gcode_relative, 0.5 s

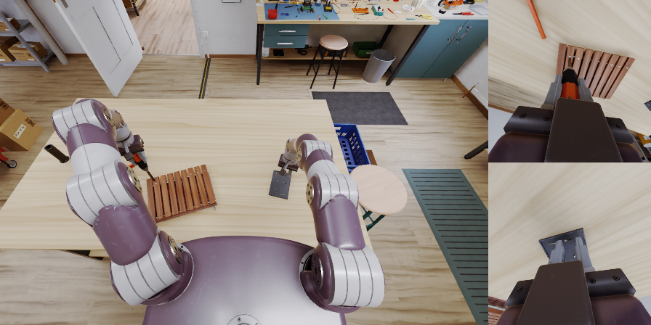R 561 -199 793, 0 0 -100, -33 -94 0, 24. L 486 448 997, -1 -1 -100, 33 -94 0, 31. Base. Camera 15 4 1709, 55 1 -83, 2 -100 0

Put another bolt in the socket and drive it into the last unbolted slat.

T1 G91 G1 X-2.8 Y0.4 Z-15.8 A0.3 B0.1 C0.5 S24.2
T2 G91 G1 X0.0 Y0.0 Z0.0 A0.0 B0.0 C0.0 S0.0
